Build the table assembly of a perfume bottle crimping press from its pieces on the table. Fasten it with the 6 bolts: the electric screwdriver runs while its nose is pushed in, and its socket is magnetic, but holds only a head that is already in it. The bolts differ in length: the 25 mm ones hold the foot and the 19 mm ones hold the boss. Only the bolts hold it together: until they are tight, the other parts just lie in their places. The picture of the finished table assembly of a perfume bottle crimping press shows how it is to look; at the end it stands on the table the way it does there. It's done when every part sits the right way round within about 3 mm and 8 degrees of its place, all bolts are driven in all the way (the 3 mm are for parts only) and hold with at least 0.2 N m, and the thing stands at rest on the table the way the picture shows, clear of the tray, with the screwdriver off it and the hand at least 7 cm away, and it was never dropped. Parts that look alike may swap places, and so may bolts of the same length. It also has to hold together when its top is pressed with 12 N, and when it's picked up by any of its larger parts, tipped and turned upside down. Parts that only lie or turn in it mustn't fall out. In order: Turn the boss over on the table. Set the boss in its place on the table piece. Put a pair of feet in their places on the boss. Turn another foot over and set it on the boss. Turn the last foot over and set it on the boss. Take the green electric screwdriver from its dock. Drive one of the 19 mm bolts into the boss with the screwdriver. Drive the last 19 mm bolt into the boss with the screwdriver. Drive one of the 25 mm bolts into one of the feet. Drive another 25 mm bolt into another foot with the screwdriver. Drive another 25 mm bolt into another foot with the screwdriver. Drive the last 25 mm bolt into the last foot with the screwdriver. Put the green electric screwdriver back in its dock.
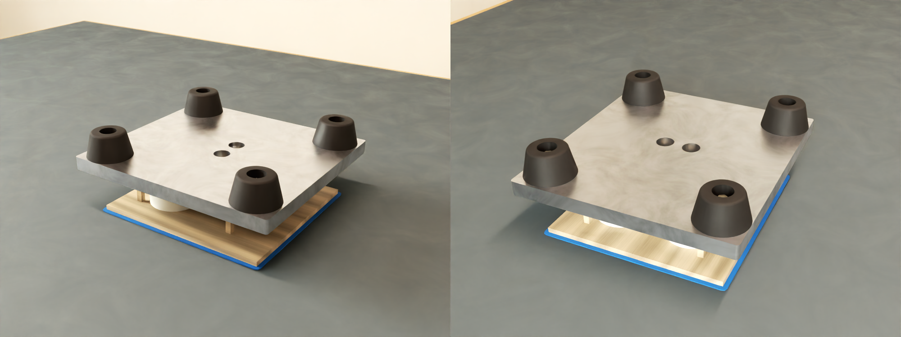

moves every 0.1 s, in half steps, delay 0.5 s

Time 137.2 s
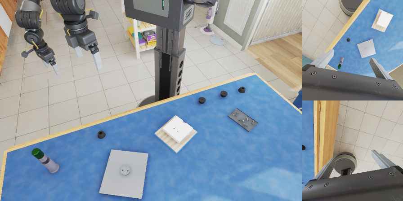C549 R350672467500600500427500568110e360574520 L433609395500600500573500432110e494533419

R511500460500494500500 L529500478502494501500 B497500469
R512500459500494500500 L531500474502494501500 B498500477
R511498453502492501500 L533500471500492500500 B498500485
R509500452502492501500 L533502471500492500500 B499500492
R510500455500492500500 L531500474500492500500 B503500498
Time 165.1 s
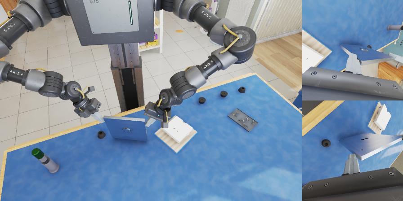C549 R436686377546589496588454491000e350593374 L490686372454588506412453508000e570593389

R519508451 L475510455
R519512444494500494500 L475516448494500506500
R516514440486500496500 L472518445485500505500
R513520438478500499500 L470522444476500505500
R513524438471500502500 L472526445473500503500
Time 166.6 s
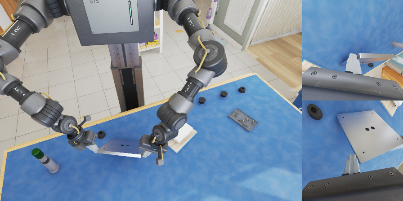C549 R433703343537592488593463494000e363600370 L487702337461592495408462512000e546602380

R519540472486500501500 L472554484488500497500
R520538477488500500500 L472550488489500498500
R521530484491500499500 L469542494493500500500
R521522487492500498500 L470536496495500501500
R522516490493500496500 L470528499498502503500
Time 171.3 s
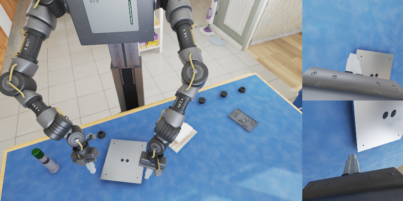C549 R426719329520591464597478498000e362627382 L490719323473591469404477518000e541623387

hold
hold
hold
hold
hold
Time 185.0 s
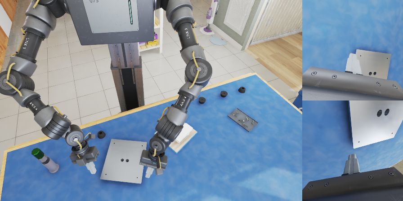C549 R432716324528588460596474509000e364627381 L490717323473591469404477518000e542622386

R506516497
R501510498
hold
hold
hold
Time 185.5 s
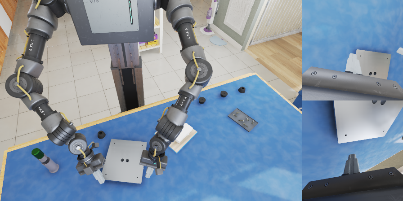C549 R441719316537582456593470524000e372630380 L490718323473591470404477518000e542622386

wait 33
R501506503
R502512504
R505522503
R505530503
R502538508
R495538513
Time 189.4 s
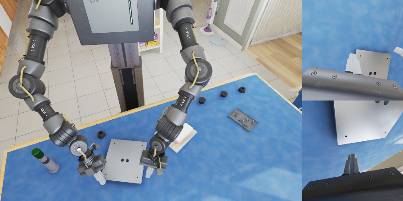C549 R441721316537581456592471524000e373631381 L490717323473591469404477518000e542622386

R491532520
R482524527
R471514534
R463512548
R465508556
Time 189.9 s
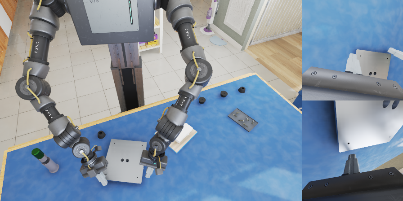C549 R441730318537582456592470524000e377635383 L490718323473591470404477518000e542622386

R468506563
R473506567
R475506571
R480504570
R483500564
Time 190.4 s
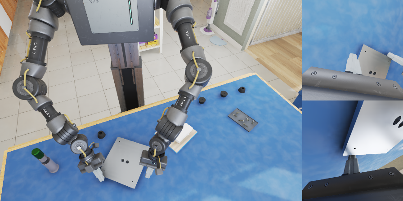C549 R434732326537581455593471523000e367637387 L490718322473591470404477518000e542622386

R488500560
R492496553
R494482538
R493468524
R492456509
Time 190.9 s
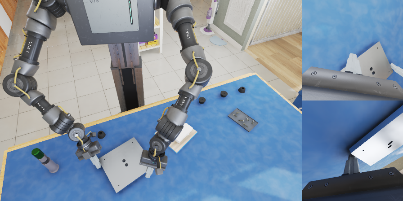C549 R428732342537581455593471524000e354638394 L490718323473591470404477518000e542622387

R492450502
R494456499
R496470500500500500500
R498484499
hold
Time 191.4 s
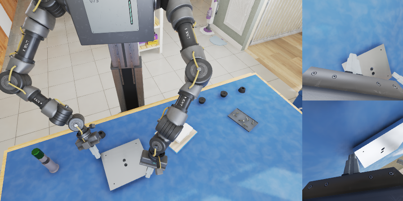C549 R426727351537581456593471524000e347636396 L490717323473591469404477518000e542622386

hold
hold
hold
hold
hold
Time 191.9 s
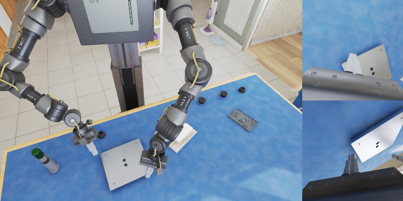C549 R425720351537581455593471524000e343633396 L490717323473591470404477518000e542622386

hold
hold
hold
R500498500
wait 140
R501500498 L499498502
R504498493502496501500 L501498510500496500500
R507494483507494504500 L502496520502492501500
R512488468513486510500 L506496541506484501500
R516482452518480513500 L510492559509476501500
R518480437523474516500 L510488578511468502500
R515480430528472519500 L511484589511462502500
R514488436527474518500 L509486596511460502500
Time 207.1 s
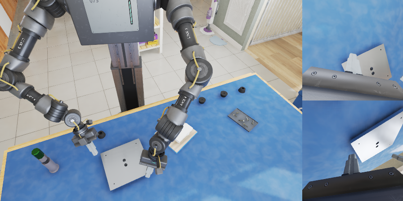C549 R425720350538582457592471525000e344632394 L490717324473591469404477516000e544622387

R514500452521480512500 L508490595511460502500
R513516473512486507500 L502502580508466502500
R511526485507492504500 L498516563506474501500
R507526495 L493530540504484500500
R504520498 L493536519504492500500
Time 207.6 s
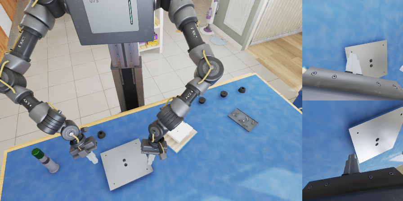C549 R429716336534592480589476538000e363621378 L493714342480593470403476489000e557624394

L495532504
L497522498
hold
R499500502
L500500500
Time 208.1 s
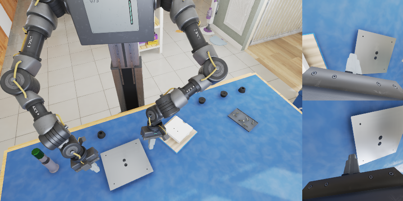C549 R432721330531595491586476544000e376622375 L493718358486595472409476465000e559631399

L500500500
hold
hold
hold
hold
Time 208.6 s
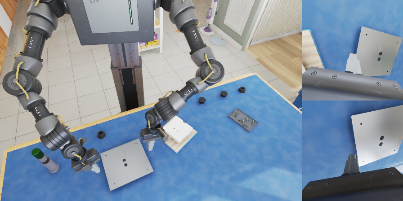C549 R432721330531595491587476544000e376622375 L493721357486595472409476465000e558632399

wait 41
R502504501 L500504500
R502510501 L497510501
R505518503 L496520500
R509526505 L495528497
R511532504 L492532493
R511534504 L488532493498500499500
R507528504 L489530496
R507520504 L494524499
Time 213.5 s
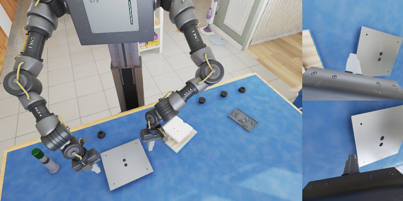C549 R432723330531595491587476544000e377623376 L492723357486595472409476465000e557633399

R503512502499500502500 L496514500
R502508504
hold
L500500500
R500500500
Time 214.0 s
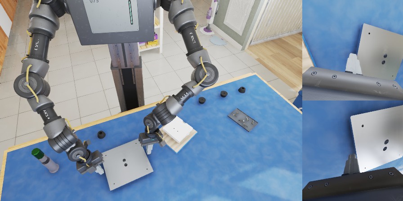C549 R435730331531595491587476544000e383628377 L490731356486595472409477466000e552637400

hold
hold
hold
hold
hold
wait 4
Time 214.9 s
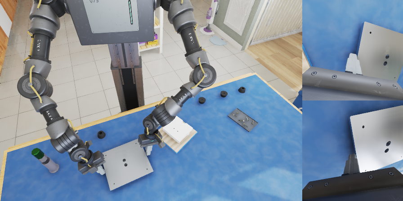C549 R435731332530595491587477544000e384628378 L490732356486595472409476465000e551637400

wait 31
R502500501
R505500503 L494500499
R510500506 L489500496
R512500507 L485500494
R518500508 L482500492
R523500511 L478500490
R528502512 L474500489
R530502513 L472498488
R531502514 L470498487
R533498515 L469494486
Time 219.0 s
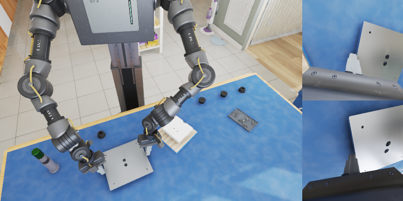C549 R435731332528595490588479543000e384628378 L489732356488595472409478465000e550637399

R533492515 L469488486
R533482515 L469478486
R534468513 L469464486
R536454514 L468448488
R537444517 L467438490
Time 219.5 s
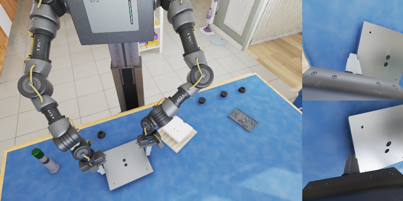C549 R435731332526596489588481543000e384628377 L489732356490596473409481464000e548637399

R536442518 L467436490
R537446517 L468440488
R536452514 L468446488
R536460514 L468452488
R538468515 L467462490
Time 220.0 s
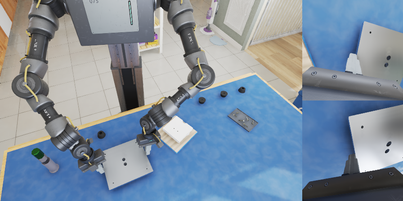C549 R435724332525596489589482543000e380624376 L489725355491596474408482464000e549635397

R537476517 L467470490
R537482517 L467476490
L468480488
hold
hold
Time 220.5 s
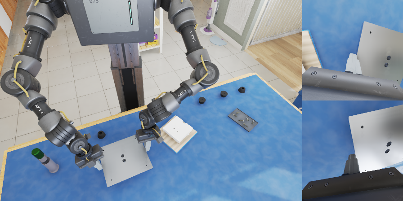C549 R435716332525596489589482543000e376619374 L489717355491596474408482464000e551631395

Le500528521
hold
hold
hold
hold
hold
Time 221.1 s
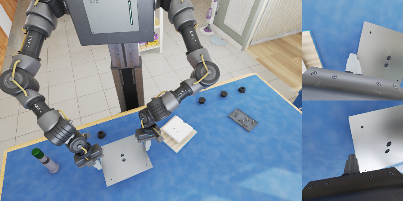C549 R435715332525596489589482543000e375619374 L489716355491596474408482464000e551632396

hold
hold
hold
hold
hold
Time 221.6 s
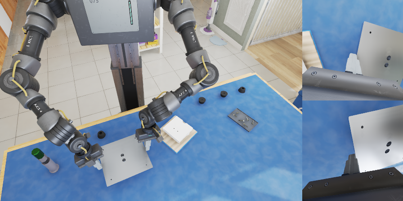C549 R435715332525596489589482543000e375619374 L489716355491596474408482464000e551634397

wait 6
R539490516 L470482492 B500500506
R554490515504492489500 L482482494496498511500 B500500518
R577488515504488489500 L503484499494494510500 B500500534
R601488517504484489500 L522486506493490512500 B500500549
R610488522504482489500 L531486511493488512500 B500500559
R604486528504482489500 L528484512493488512500 B500500566
R583486532504486489500 L510482506491492511500 B500500568
R559488534506490490500 L492482498492496509500 B500500567
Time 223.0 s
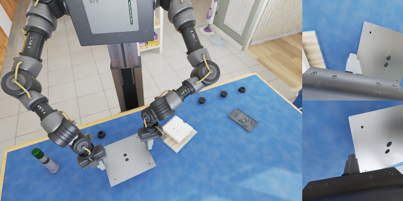C549 R446715331526596491585481549000e385619369 L498716358494596473411483457000e558634404

R535490532 L476480486 B500500561
R514490524506498490500 L463482472491502508500 B500500552
R495492516506502490500 L453482457491506508500 B500500539
R478492510508504491500 L442482445491512508500 B500500523
R463490504508506491500 L431482435492514507500
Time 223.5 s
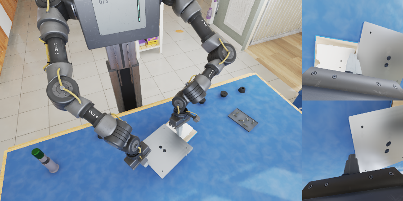C549 R497715337527596500564481574000e428619359 L537717380502596472430481431000e581634440

R459490504509508489500 L427482435492514507500
R470490508509506489500 L435480441491512508500
R493490517509502492500 L451482458
L468482472491504508500
R526488531 L476484477
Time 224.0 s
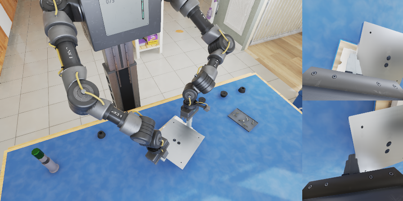C549 R505715340527596501560482578000e435619353 L542717385504596473434482427000e581634450

R526488531508496491500
L473484475489502507500
L472482477
hold
R529490530
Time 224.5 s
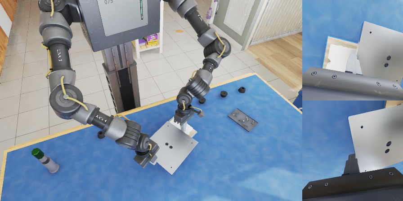C549 R498715338527596501563482575000e426619351 L538716381503596473432482429000e577634445

hold
hold
hold
hold
hold
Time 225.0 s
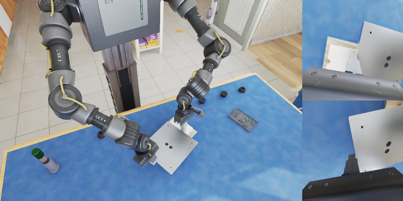C549 R498715337528596500563481575000e426619351 L538716381503596473431482430000e577634445

hold
hold
hold
hold
hold
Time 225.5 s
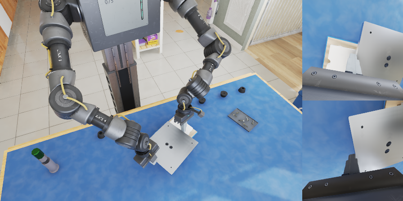C549 R498715337528596500563481575000e426619351 L538716381503596473431482430000e577634445

hold
hold
hold
hold
hold
hold
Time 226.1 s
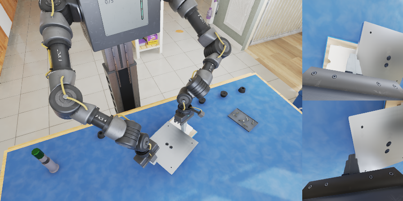C549 R498715337528596500563481575000e426619351 L538716381503596473431482430000e577634445

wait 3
R528490532 L476482481
R530490540 L479482488491502508500
R533490554509498492500 L483482502
R539488571 L493482519491504508500
R546486589508498491500 L502482536491506508500
R549484600508500491500 L510480550492506507500
R550484605 L510480559
R548486604509500492500 L513480561493506508500
R545490598509500492500 L512486555
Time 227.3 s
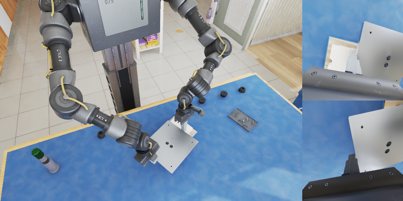C549 R499715340528596501564481575000e426620352 L539716384502596473431482430000e580634449

R540494583508500491500 L509492544493504508500
R531502566508500491500 L504498533494504506500
R523508548 L497502517
R519508532 L490506501
R517504522 L484504491
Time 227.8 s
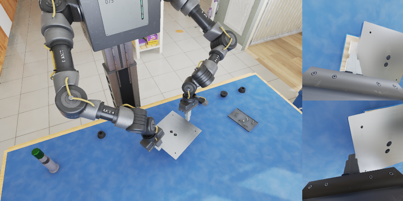C549 R506715359528596501566480573000e430624355 L547715401501596473429482432000e591632464

R517498522 L483498486
hold
L483490486
hold
hold
